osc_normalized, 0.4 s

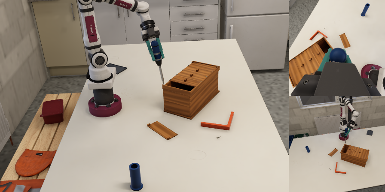R 290 -39 293, 27 -54 -80, -95 -28 -13, 33. Camera 363 -1603 975, -8 87 -49, 100 5 -8

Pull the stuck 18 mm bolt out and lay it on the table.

[-0.004, 0.000, 0.009, 0.007, 0.001, -0.049, 0.99]
